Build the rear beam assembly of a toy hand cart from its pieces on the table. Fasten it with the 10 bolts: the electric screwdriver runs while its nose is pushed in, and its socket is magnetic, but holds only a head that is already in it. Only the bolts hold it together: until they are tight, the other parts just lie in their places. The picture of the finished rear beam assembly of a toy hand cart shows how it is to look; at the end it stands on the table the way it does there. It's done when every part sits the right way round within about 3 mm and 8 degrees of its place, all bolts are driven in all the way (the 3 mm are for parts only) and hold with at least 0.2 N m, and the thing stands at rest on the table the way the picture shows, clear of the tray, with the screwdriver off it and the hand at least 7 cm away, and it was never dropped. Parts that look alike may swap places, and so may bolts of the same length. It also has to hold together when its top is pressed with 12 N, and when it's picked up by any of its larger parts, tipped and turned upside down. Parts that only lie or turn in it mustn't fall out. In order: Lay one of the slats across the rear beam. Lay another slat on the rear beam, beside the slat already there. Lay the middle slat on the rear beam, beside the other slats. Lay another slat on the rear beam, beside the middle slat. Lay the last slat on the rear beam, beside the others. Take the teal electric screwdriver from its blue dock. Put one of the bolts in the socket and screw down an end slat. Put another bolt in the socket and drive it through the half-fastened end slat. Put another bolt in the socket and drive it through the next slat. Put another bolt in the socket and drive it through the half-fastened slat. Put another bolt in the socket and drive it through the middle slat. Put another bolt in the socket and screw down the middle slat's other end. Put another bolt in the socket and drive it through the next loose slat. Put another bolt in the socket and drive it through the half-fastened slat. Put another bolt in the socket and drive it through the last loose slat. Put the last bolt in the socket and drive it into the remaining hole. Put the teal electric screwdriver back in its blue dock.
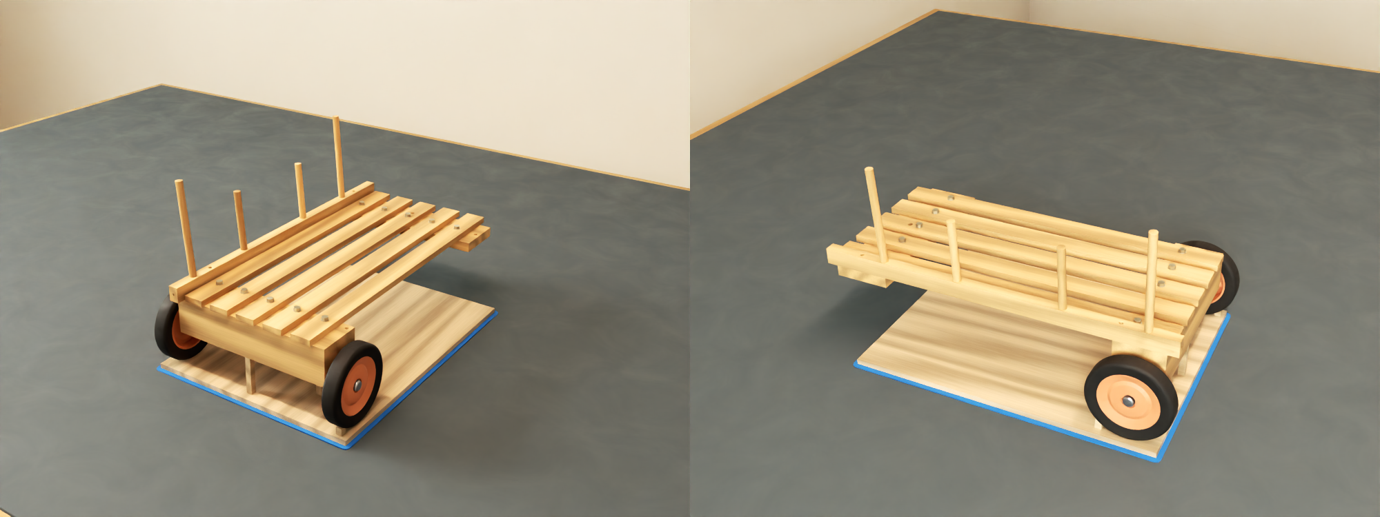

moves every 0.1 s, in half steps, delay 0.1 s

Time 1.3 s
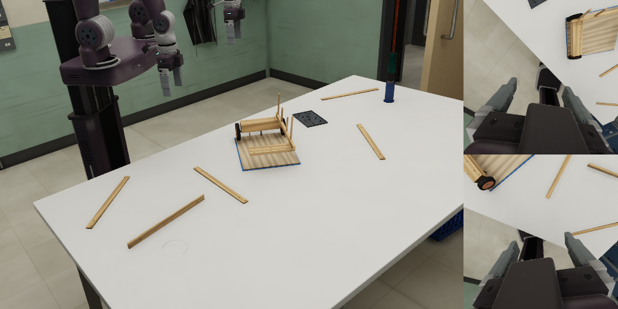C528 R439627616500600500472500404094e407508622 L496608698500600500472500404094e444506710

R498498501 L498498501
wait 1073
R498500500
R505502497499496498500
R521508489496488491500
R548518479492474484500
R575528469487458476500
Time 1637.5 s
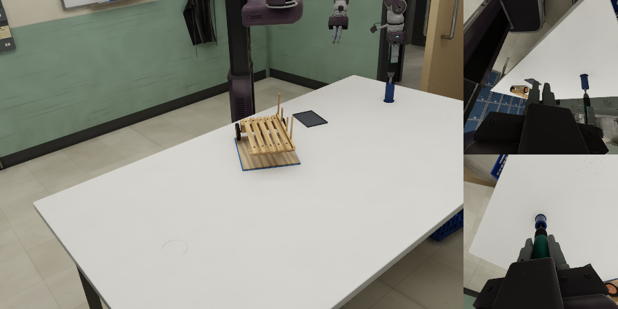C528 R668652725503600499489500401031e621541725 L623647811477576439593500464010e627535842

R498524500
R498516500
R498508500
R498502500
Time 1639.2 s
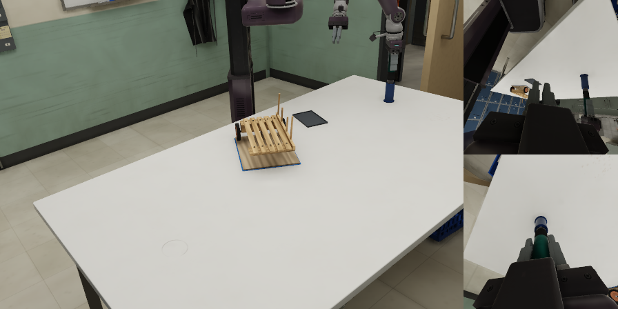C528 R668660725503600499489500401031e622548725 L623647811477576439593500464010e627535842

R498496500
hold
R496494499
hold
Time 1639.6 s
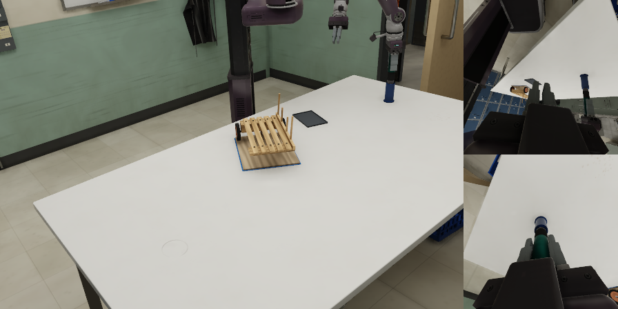C528 R668660725503600499489500401031e622548725 L623647811477576439593500464010e627535842

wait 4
R498496501
hold
R500498502
hold
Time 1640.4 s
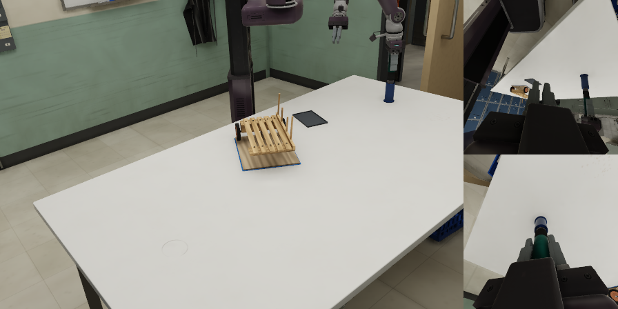C528 R668660725503600499489499401031e622548725 L623647810477576439593500464010e627535842

R498498501
R495498503
hold
R493498502
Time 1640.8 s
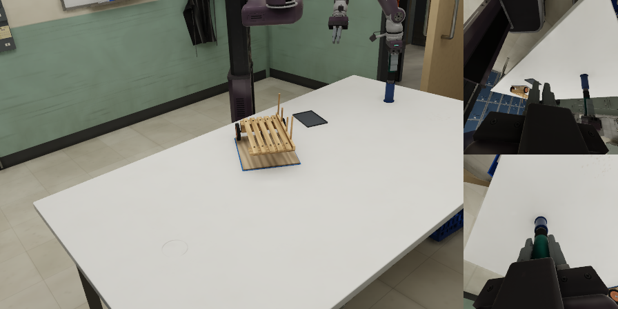C528 R668660725503600499489499401031e622548725 L623647810477576439593500464010e627535842

R494498501502500500500
R494498499
hold
R496498499
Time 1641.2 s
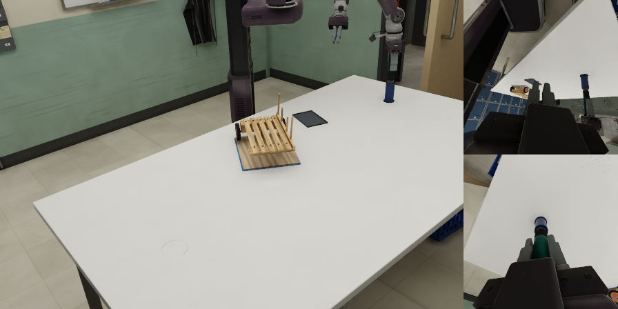C528 R668660725504600499490499401031e622548725 L623647810477576439593500464010e627535842

R498498500
hold
R498496501
hold
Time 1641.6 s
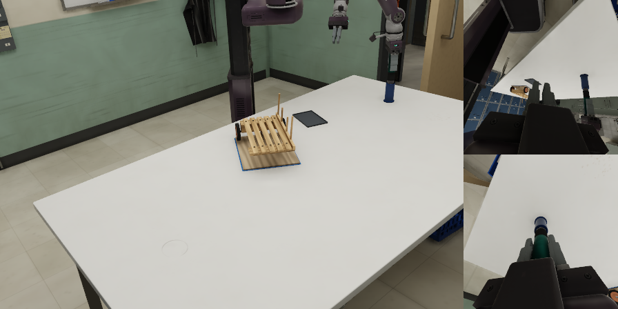C528 R668660725503600499490499401031e622548725 L623647811477576439593500464010e627535843

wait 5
R498498501
hold
R498500501
R498502501
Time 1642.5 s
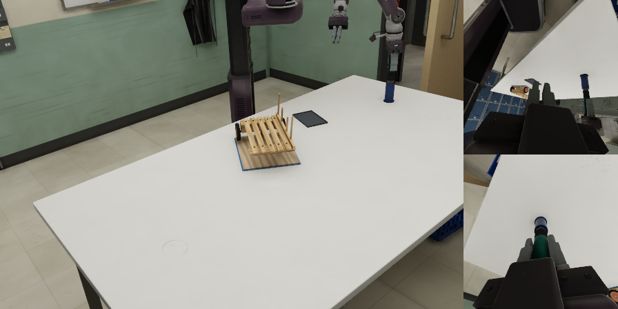C528 R668660725503600498490499401031e622548725 L623647810477576439593500464010e627535842

R498496500
hold
hold
hold
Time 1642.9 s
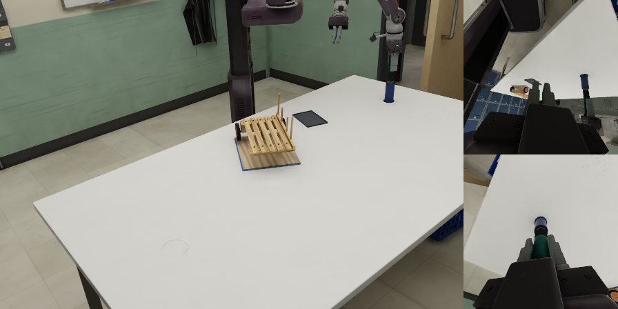C528 R668660725503600499489499401031e622548725 L624647810477576439593500464010e627535842

hold
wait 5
R498496501
hold
R498498501500500498529
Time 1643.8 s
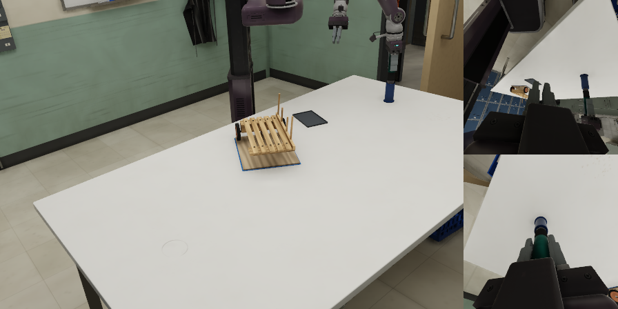C528 R668660725503600498490499401031e622548725 L623647810477576439593500464010e627535842

hold
hold
hold
R499496498
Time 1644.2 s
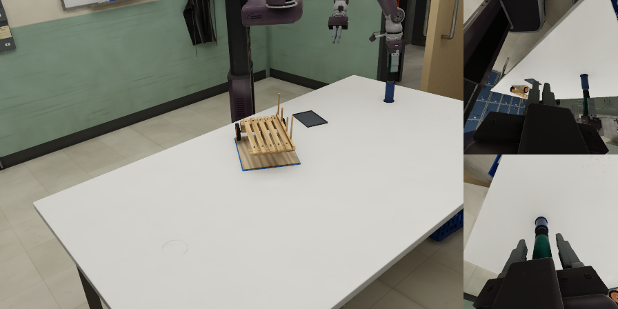C528 R668660726504600499490499401060e622548725 L623647811477576439593500464010e627535842

R499492498
R496482499
R496468501
R498448501
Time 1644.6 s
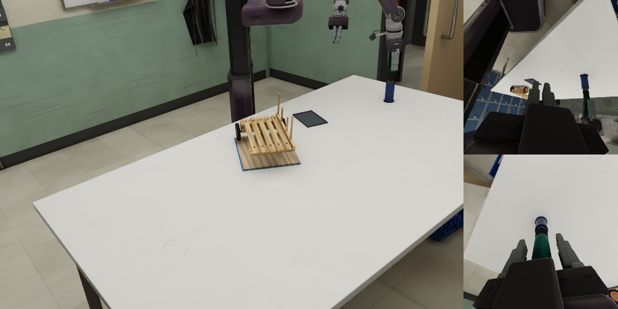C528 R668658726504600499489499401060e622547725 L623647811477576439593500464010e627535842

R500428500
R500416498
R501414496
R499420496
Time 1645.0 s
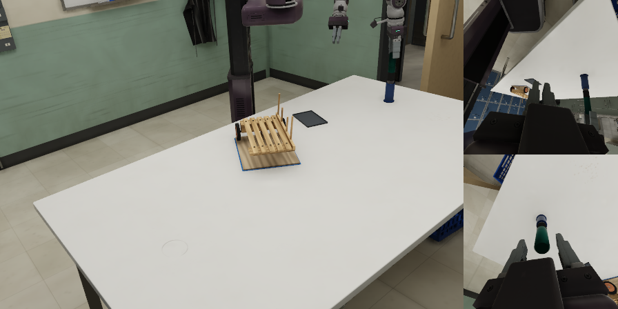C528 R669643726505600499490499401060e620535725 L623647811477576439593500464010e627535842

R497430497
R497444497
R497462497
R496478499
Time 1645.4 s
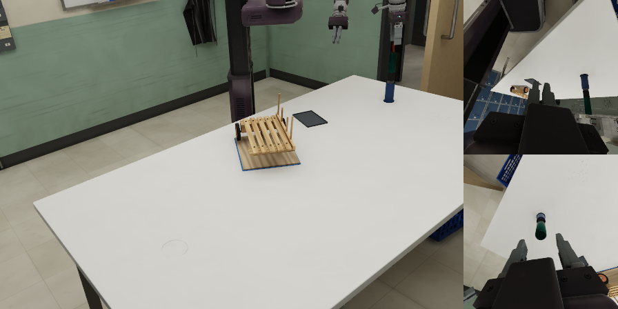C528 R669629725505600499489499401060e616524725 L623647811477576439593500464010e627535842

hold
hold
hold
R497498497
hold
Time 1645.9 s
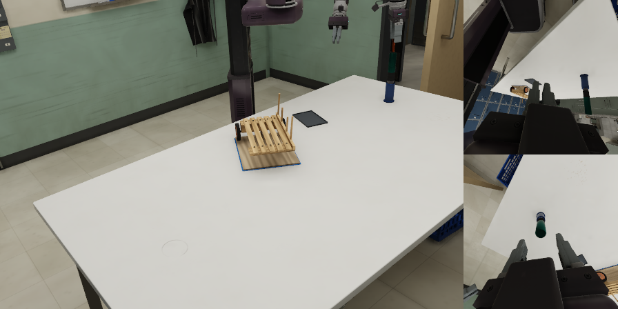C528 R669628725504600499489499401060e615522725 L623647811477576439593500464010e627535842

hold
hold
hold
hold
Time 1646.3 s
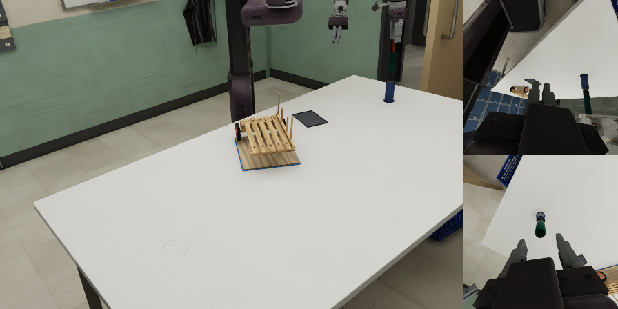C528 R669628725504600499489499401060e615522725 L623647811477576439593500464010e627535842

hold
hold
hold
hold
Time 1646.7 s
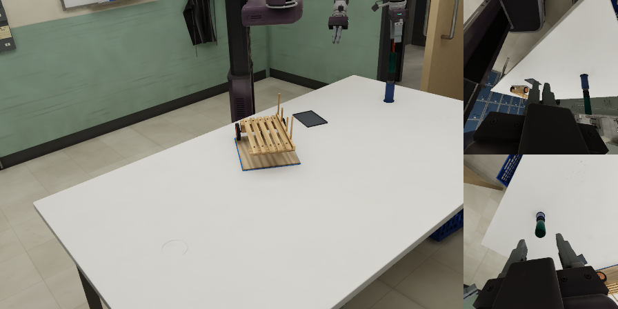C528 R669628725504600499489499401060e615522725 L623647811477576439593500464010e627535842

done
